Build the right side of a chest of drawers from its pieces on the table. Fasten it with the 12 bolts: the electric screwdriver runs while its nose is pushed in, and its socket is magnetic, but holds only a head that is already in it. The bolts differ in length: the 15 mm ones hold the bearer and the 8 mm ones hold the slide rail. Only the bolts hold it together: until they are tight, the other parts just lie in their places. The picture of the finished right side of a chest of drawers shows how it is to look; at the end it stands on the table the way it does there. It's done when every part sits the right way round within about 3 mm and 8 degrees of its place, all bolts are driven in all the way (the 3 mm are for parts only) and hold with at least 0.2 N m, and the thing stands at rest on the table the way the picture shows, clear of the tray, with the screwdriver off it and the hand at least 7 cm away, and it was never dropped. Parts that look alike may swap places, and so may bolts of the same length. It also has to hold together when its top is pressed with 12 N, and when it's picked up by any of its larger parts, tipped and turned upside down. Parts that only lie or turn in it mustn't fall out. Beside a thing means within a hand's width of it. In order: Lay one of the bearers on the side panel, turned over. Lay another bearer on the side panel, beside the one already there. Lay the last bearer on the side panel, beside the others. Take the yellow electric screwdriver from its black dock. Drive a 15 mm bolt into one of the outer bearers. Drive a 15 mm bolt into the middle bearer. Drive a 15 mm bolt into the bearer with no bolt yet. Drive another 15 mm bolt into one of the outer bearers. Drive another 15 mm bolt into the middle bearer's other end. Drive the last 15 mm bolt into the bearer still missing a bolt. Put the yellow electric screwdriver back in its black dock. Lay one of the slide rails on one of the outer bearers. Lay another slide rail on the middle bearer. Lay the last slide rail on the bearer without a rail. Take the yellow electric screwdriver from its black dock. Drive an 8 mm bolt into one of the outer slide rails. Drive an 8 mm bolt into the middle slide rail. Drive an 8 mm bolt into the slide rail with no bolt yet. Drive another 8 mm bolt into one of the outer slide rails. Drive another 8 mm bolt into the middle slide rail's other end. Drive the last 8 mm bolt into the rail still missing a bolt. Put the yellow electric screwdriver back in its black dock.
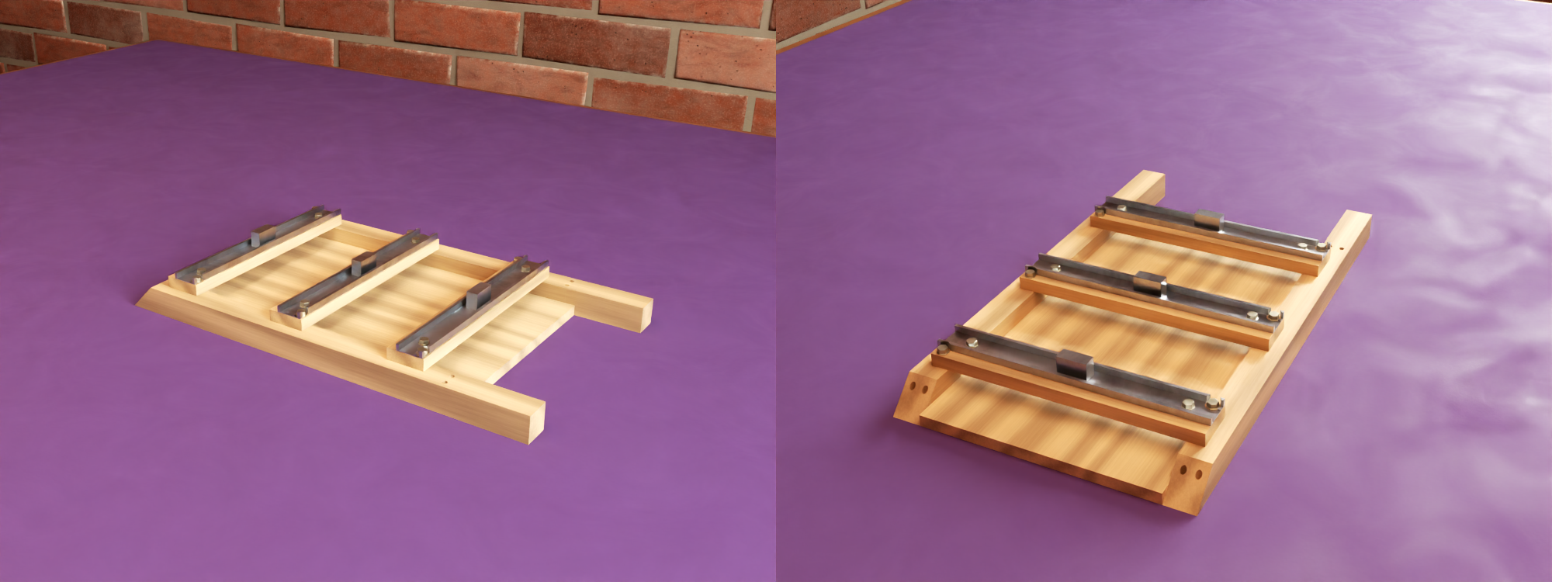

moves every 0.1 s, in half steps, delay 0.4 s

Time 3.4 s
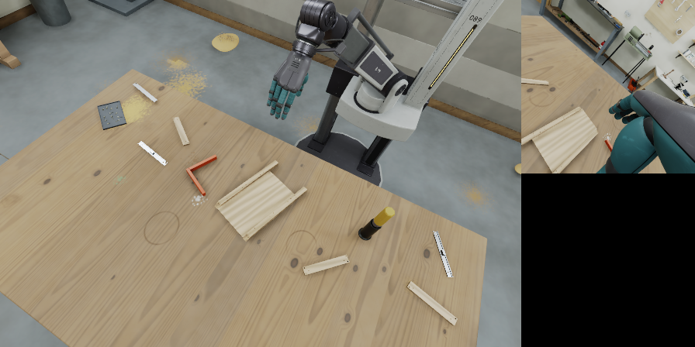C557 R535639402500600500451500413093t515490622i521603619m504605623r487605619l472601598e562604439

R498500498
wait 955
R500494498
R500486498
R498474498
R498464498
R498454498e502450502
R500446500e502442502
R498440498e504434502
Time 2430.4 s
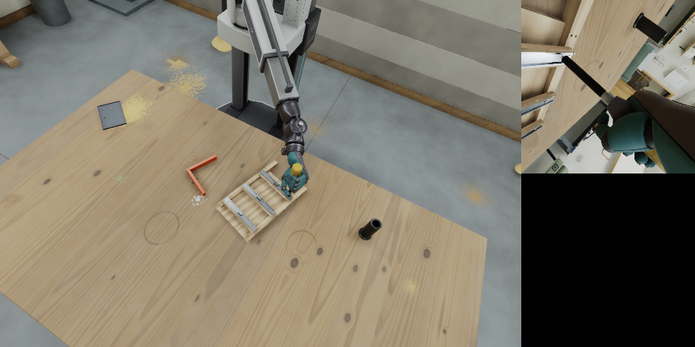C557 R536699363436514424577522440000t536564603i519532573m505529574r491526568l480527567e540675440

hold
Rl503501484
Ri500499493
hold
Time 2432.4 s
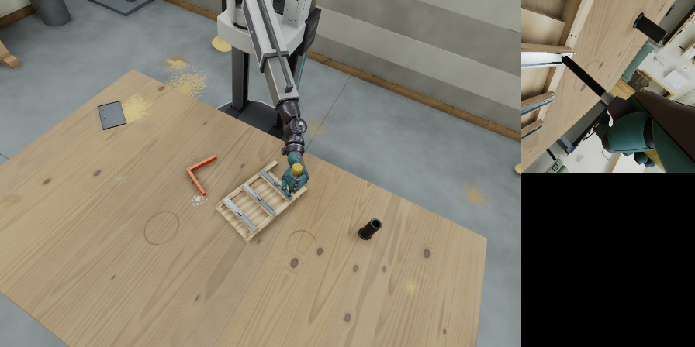C557 R536699363436514424577522440000t535564602i519532573m505529574r492526568l480528567e540675440

hold
hold
hold
Ri502499493
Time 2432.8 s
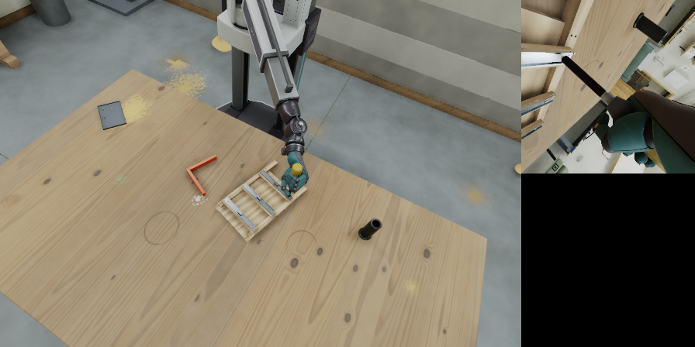C557 R536699363436514424577522440000t536564602i519531574m505529574r492526568l480527567e540675440

hold
Rr500500493
hold
Rt498502499
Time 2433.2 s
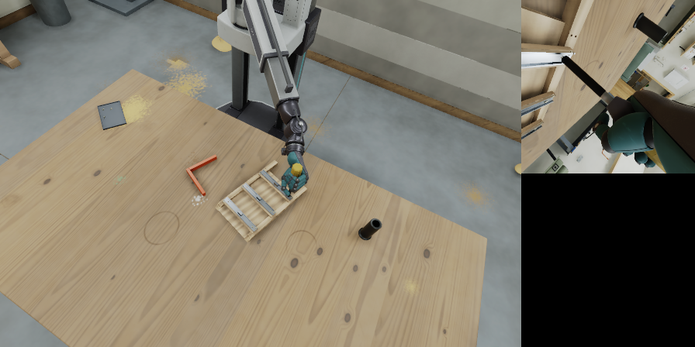C557 R536699363436514424577522440000t536564602i519531574m505529574r492526568l480527567e540675440

Rt498503499i501500493
Rt497503499l503501484
hold
Rt498502499
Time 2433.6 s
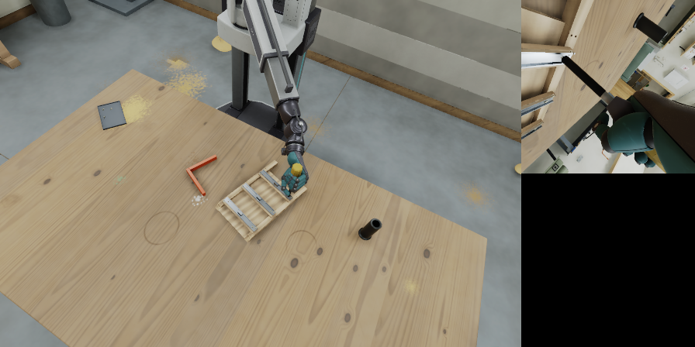C557 R536699363436514424577522440000t536563602i520531574m505529574r492526568l480527567e540675440

hold
Ri500499493
hold
hold
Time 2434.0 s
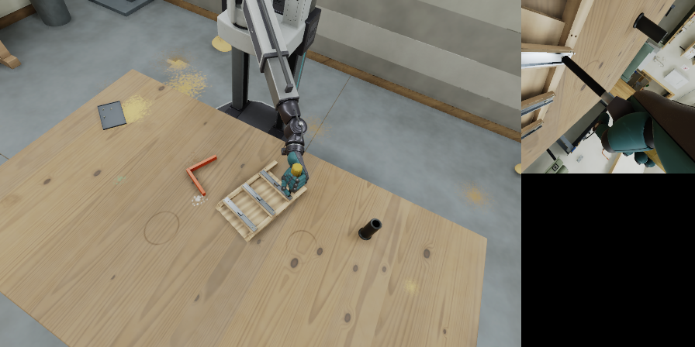C557 R536699363436514424577522440000t536564602i519532574m505529574r492526568l480528567e540675440

hold
hold
Ri501499493
hold
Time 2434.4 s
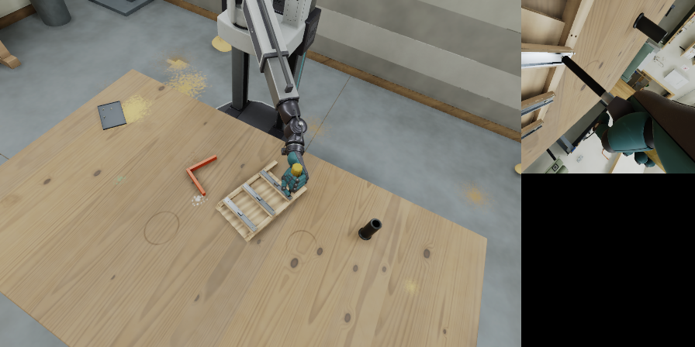C557 R536699363436514424577522440000t536564602i519532574m505529574r492526568l480528567e540675440

hold
hold
hold
Rl502500485
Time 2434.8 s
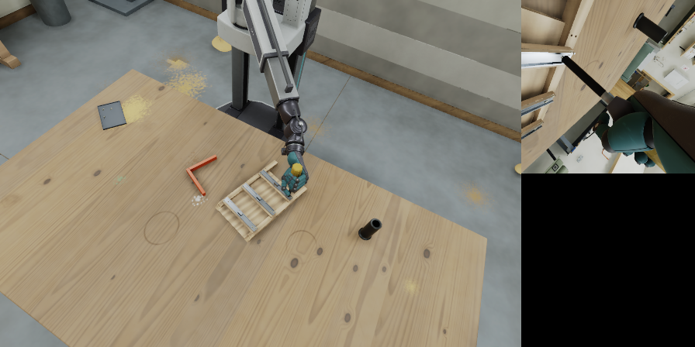C557 R536699363436514424577522440000t536564602i519532574m505529574r492526568l480528567e540675440

hold
hold
hold
hold
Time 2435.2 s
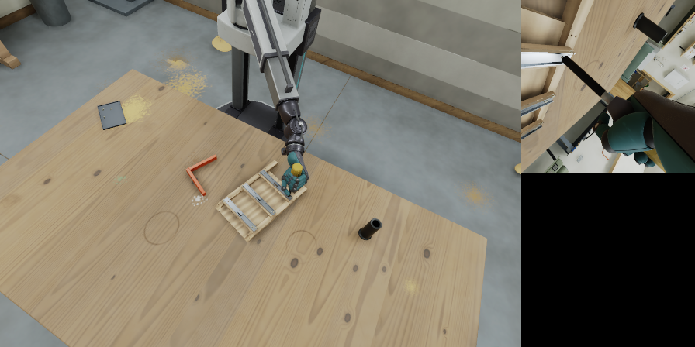C557 R536699363436514424577522440000t536564602i519532574m505529574r492526568l480528567e540675440

hold
hold
hold
hold
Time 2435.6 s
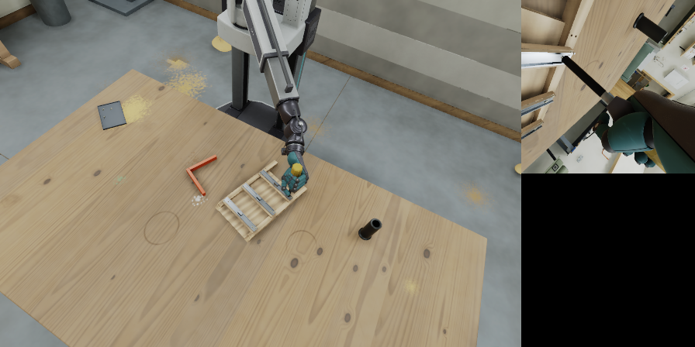C557 R536699363436514424577522440000t536564602i519532574m505529574r492526568l480527567e540675440

hold
hold
Rr500501494
hold
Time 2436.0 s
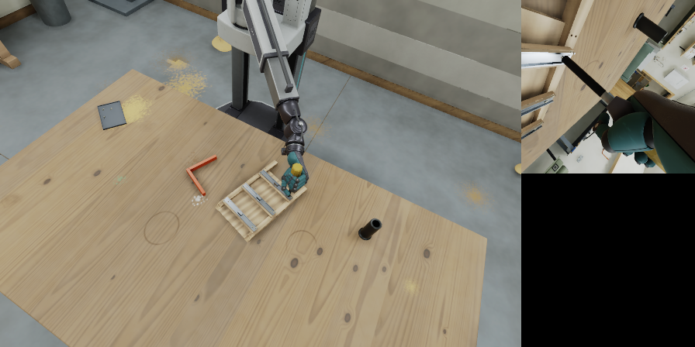C557 R536699363436514424577522440000t536564602i519532574m505529574r492526568l480527567e540675440

hold
hold
Ri502499493l503501485
hold
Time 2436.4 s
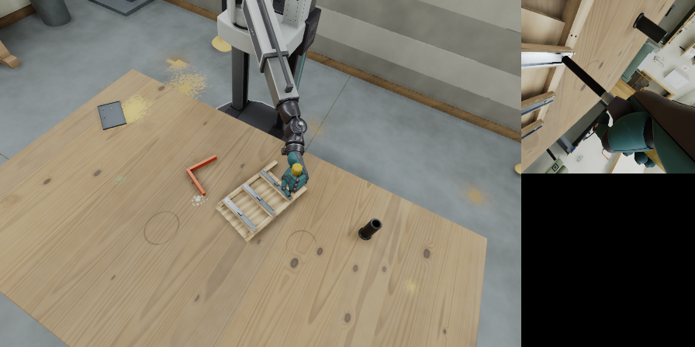C557 R536699363436514424577522440000t536564602i519532574m505529574r492526568l480527567e540675440

hold
Ri501499493
hold
hold
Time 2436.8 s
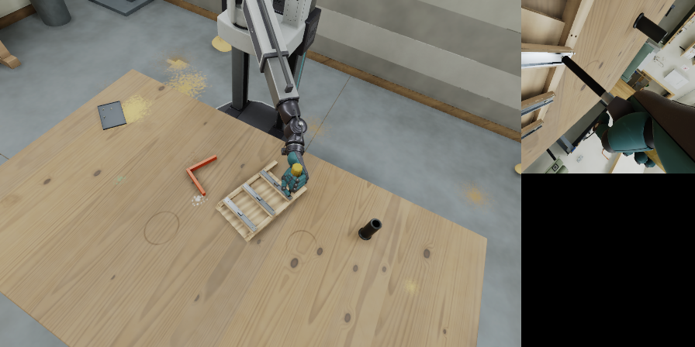C557 R536699363436514424577522440000t536564602i519532574m505529574r492526568l480528567e540675440

Rr500500493
hold
hold
hold
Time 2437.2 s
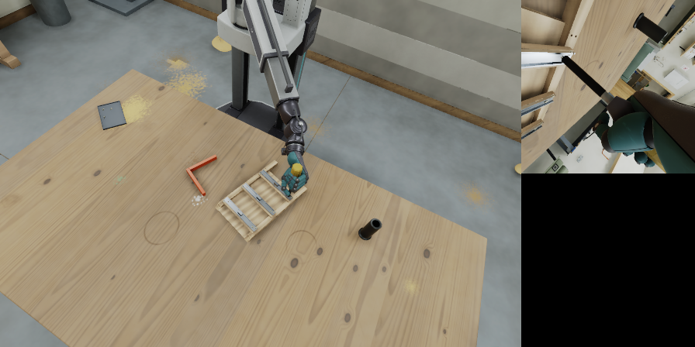C557 R536699363436514424577522440000t536564602i519531574m505529574r492526568l480528567e540675440

hold
hold
hold
Rl502500485
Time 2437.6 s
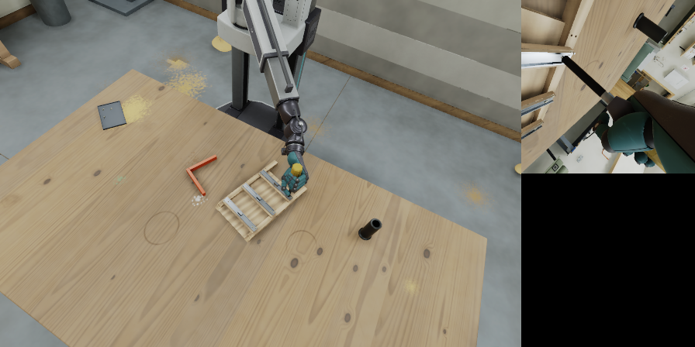C557 R536699363436514424577522440000t536564602i519531574m505529574r492526568l480528567e540675440

Ri500499493
hold
hold
hold
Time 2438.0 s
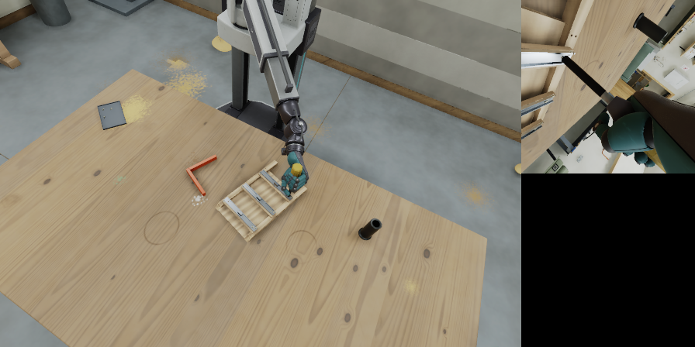C557 R536699363436514424577522440000t536564602i519531574m505529574r492526568l480528567e540675440

hold
hold
hold
hold
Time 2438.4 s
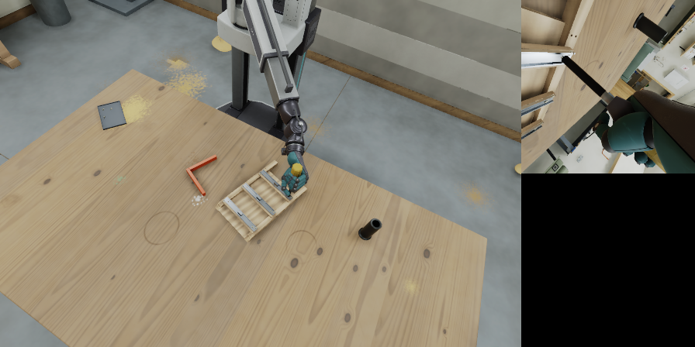C557 R536699363436514424577522440000t536564602i519532573m505529574r492526568l480527567e540675440

hold
hold
Rt498503499i501499493
hold
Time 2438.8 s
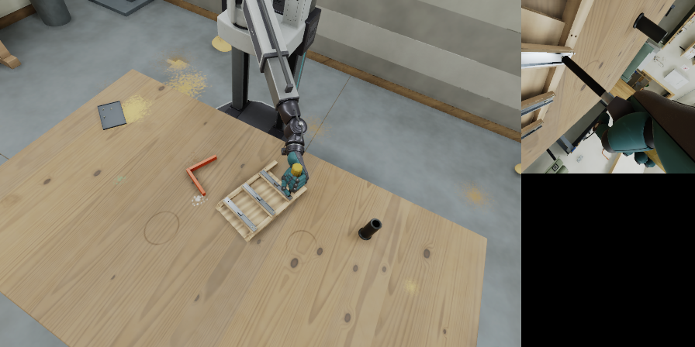C557 R536699363436514424577522440000t536564602i519532573m505529574r492526568l480527567e540675440

Rt498502499
hold
Rt499501499
hold
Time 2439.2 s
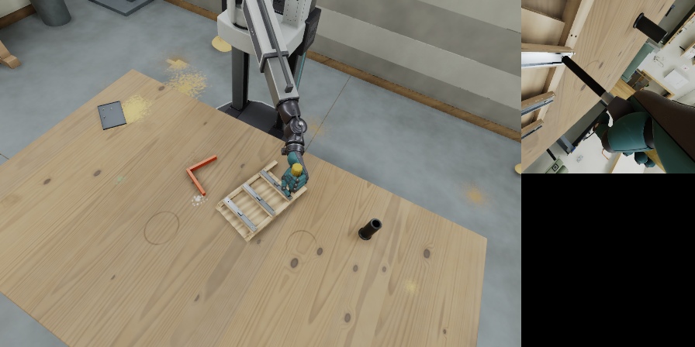C557 R536699363436514424577522440000t536564602i519532574m505529574r492526568l480527567e540675440

hold
hold
hold
hold
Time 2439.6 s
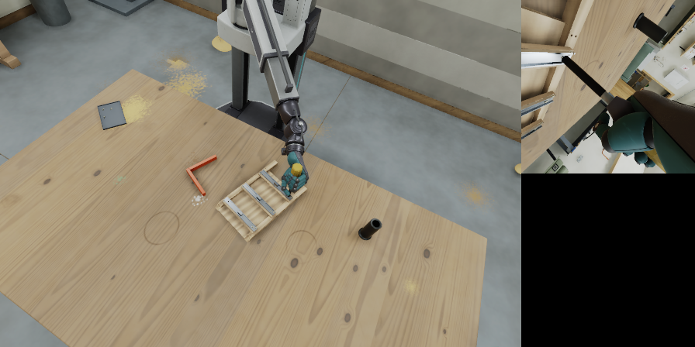C557 R536699363436514424577522440000t536564602i519532574m505529574r492526568l480527567e540675440

Rl503501484
hold
hold
hold
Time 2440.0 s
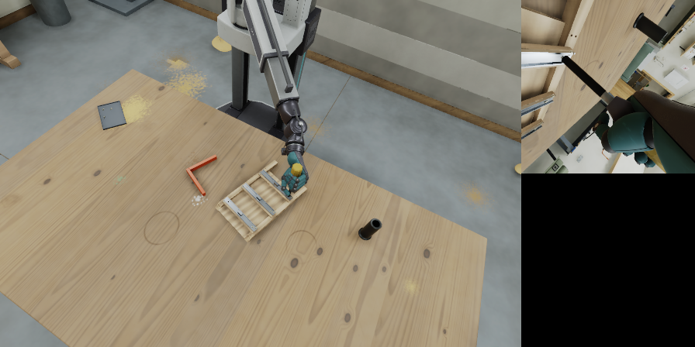C557 R536699363436514424577522440000t536564602i519532573m505529574r492526568l480527567e540675440

Ri502498493
hold
hold
Ri501499493
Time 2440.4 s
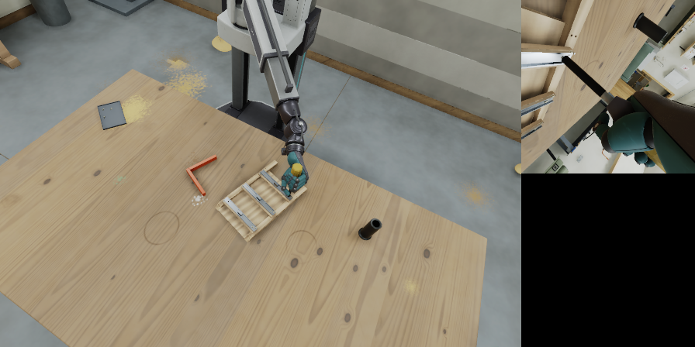C557 R536699363436514424577522440000t536564602i519532573m505529574r492526568l480528567e540675440

Rt498502499r499501493
Rt498503499
Rt497503499
hold
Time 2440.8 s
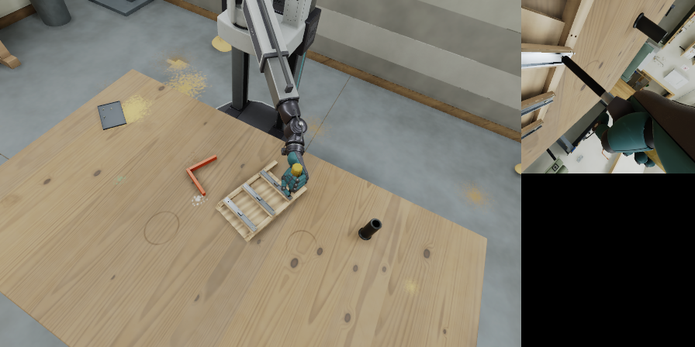C557 R536699363436514424577522440000t536563602i520531574m505529574r492526568l480528567e540675440

Rt498502499l502500485
hold
hold
Ri500499493r500501493
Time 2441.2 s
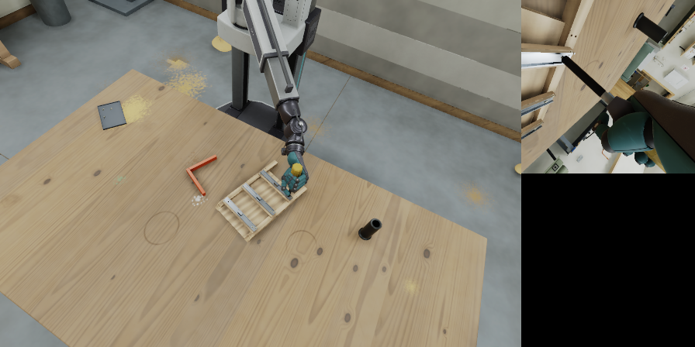C557 R536699363436514424577522440000t536564602i519531574m505529574r491526568l480528567e540675440

hold
hold
hold
Rl503501485
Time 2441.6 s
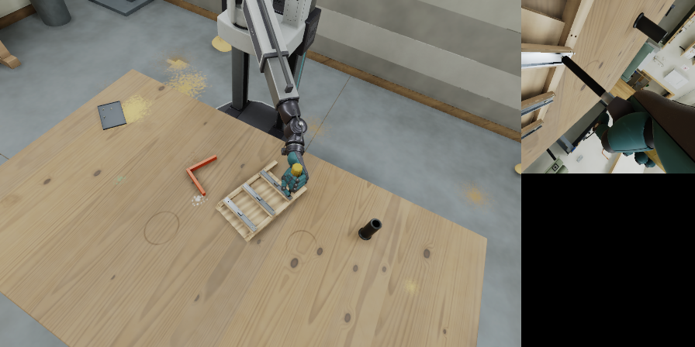C557 R536699363436514424577522440000t536564602i519531574m505529574r491526568l480527567e540675440

hold
Ri501500493r501500493
hold
hold
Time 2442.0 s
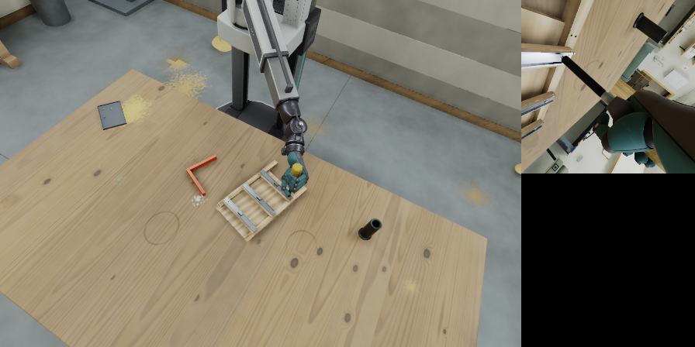C557 R536699363436514424577522440000t536564602i519531574m505529574r491526568l480527567e540675440

hold
hold
hold
Rr500500493
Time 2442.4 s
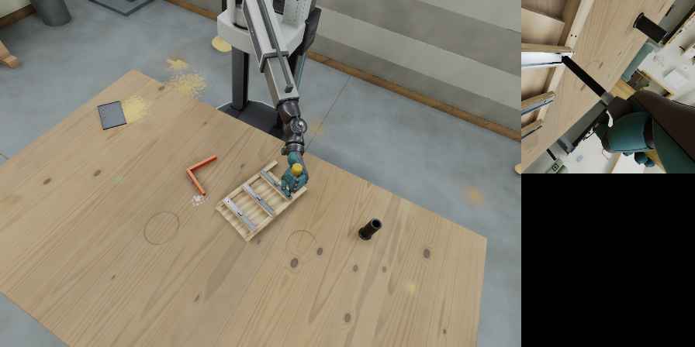C557 R536699363436514424577522440000t536564602i519532573m505529574r492526568l480528567e540675440

hold
hold
Rr499500493l502500485
hold
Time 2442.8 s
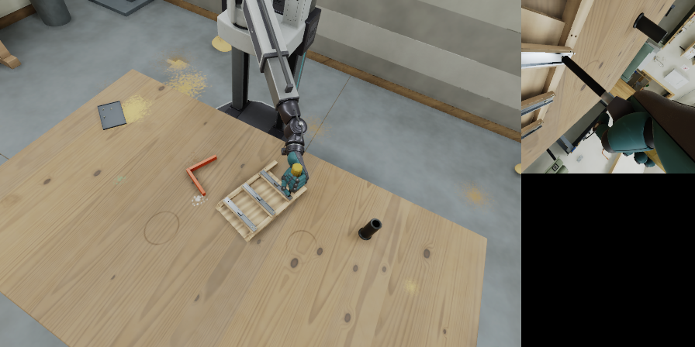C557 R536699363436514424577522440000t536564602i519532573m505529574r492526568l480528567e540675440

hold
hold
hold
Rr500501493
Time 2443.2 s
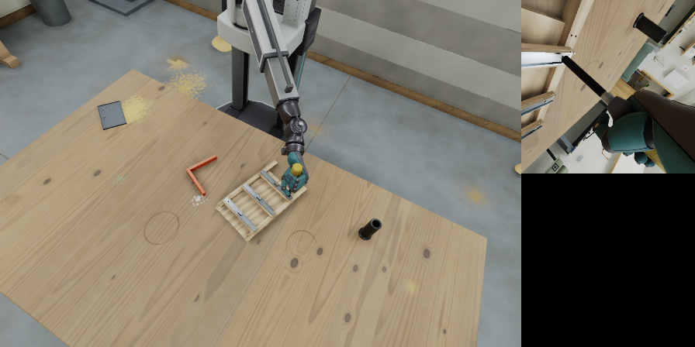C557 R536699363436514424577522440000t536564602i519532573m505529574r492526568l480528567e540675440

hold
hold
hold
Ri502499493
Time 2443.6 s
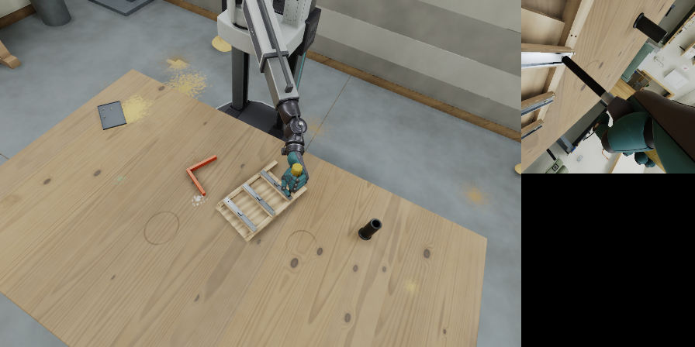C557 R536699363436514424577522440000t536564602i519532573m505529574r491526568l480527567e540675440

hold
hold
hold
Ri501499493
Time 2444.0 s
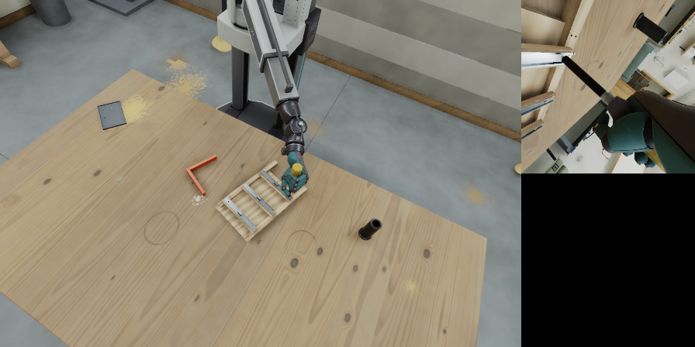C557 R536699363436514424577522440000t536564602i519532573m505529574r491526568l480527567e540675440

hold
hold
Rl503501485
hold
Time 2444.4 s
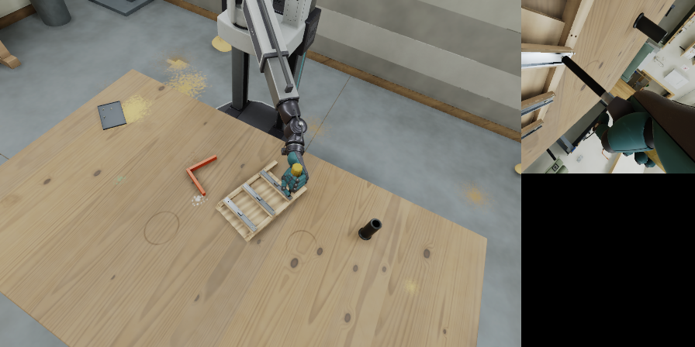C557 R536699363436514424577522440000t536564602i519531574m505529574r491526568l480527567e540675440

Rr501501493
hold
hold
Ri500499493
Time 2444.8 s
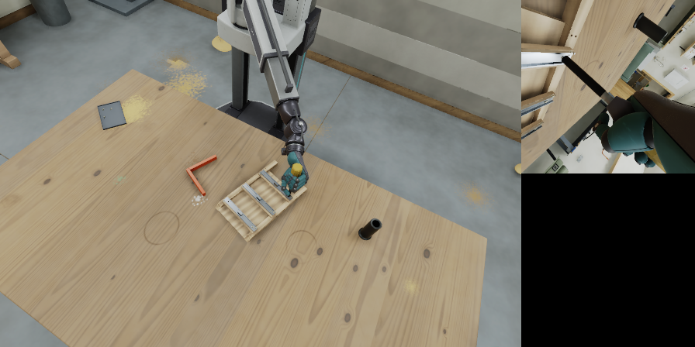C557 R536699363436514424577522440000t536564602i519531574m505529574r491526568l480528567e540675440

Rr500500493
hold
hold
Rr499500493
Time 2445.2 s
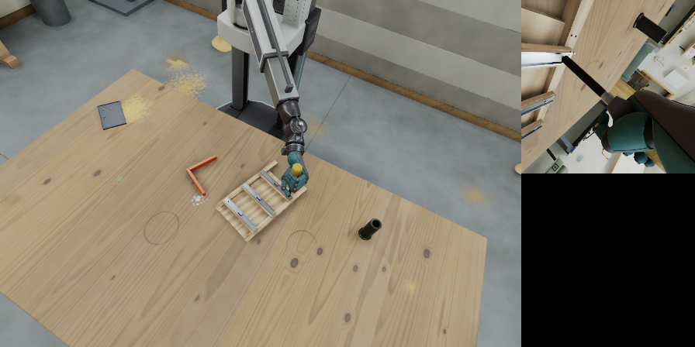C557 R536699363436514424577522440000t536564602i519531574m505529574r492526568l480528567e540675440

hold
hold
Ri501499493l502500485
hold
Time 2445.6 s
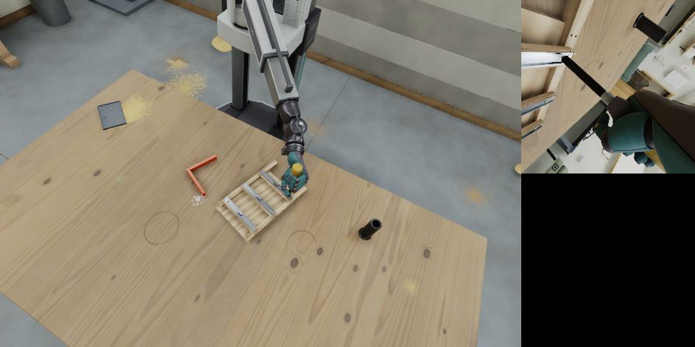C557 R536699363436514424577522440000t536564602i519532573m505529574r492526568l480528567e540675440

hold
hold
hold
hold
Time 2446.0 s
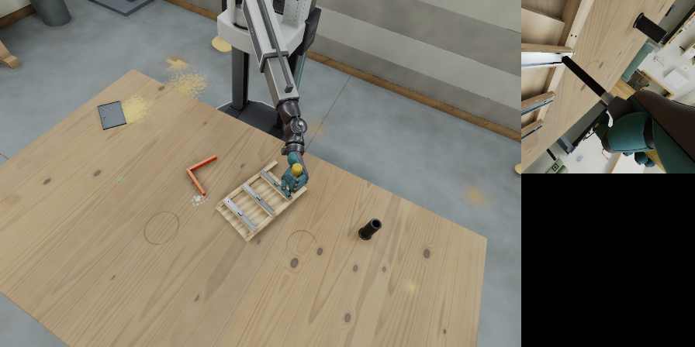C557 R536699363436514424577522440000t536564602i519532573m505529574r491526568l480528567e540675440

hold
Rr500501493
hold
hold
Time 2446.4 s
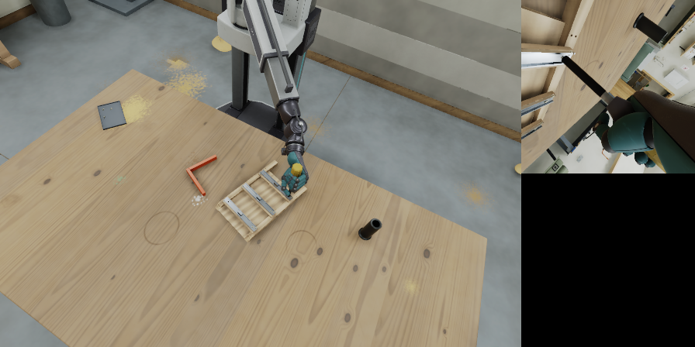C557 R536699363436514424577522440000t536564602i519532573m505529574r491526568l480527567e540675440

hold
hold
Rr501500494
hold
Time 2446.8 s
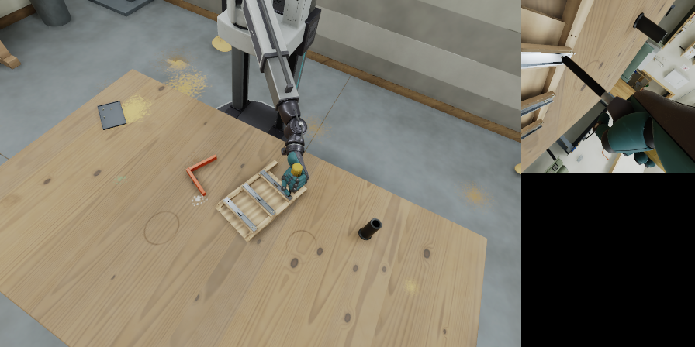C557 R536699363436514424577522440000t536564602i519532573m505529574r491526568l480527567e540675440

hold
Rl503501485
hold
Rr500501493
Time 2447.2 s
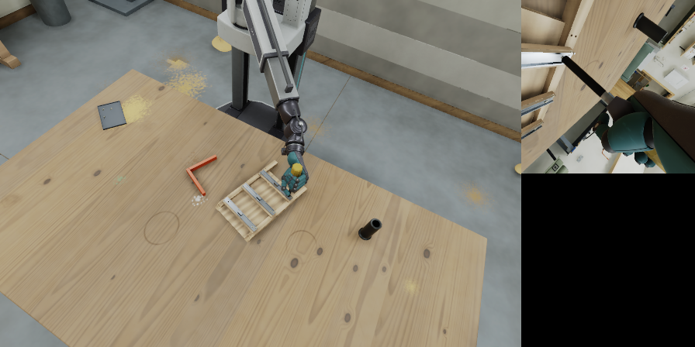C557 R536699363436514424577522440000t536564602i519532573m505529574r492526568l480527567e540675440

hold
hold
Rr499500493
hold
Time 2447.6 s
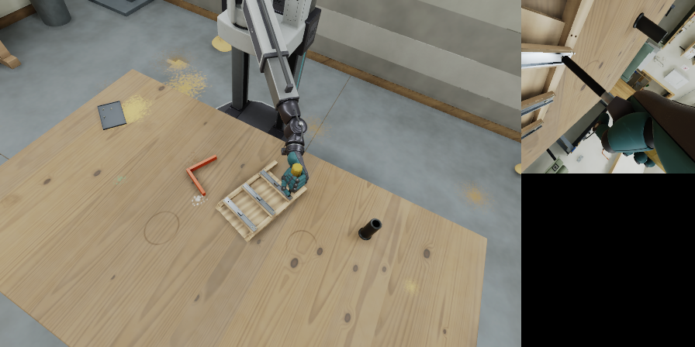C557 R536699363436514424577522440000t536564602i519532573m505529574r492526568l480528567e540675440

hold
hold
hold
Ri502499493l502500485
